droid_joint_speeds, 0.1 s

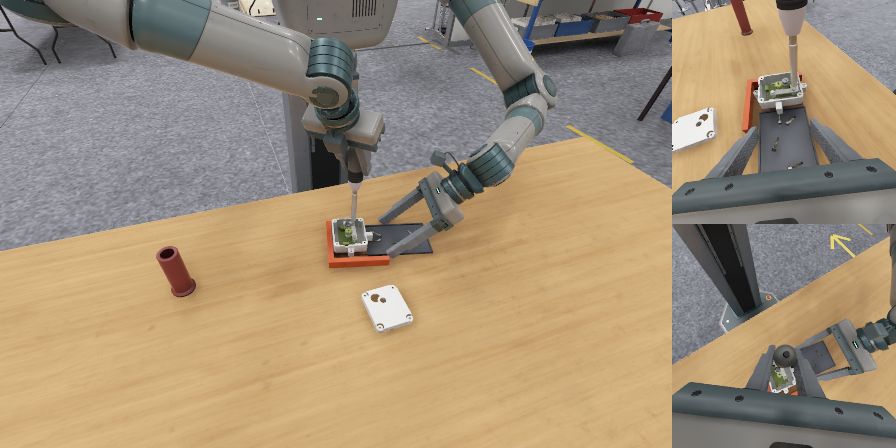R joints 96 37 -114 115 -65 57 108, 442 -82 188, -35 35 -87, 69 72 1, 33. L joints 40 30 -64 96 84 -62 123, 496 -15 18, -17 -69 -71, -97 24 0, 96. Torso joints 756. Base. Camera 994 -313 589, -69 23 -69, 32 95 0

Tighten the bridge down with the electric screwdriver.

[-0.05, -0.01, -0.02, -0.02, -0.05, -0.03, -0.01, 0.82, 0.00, 0.00, 0.00, 0.00, 0.00, 0.00, 0.00, 0.33, 0.000, 0.000, 0.000, 0.00]
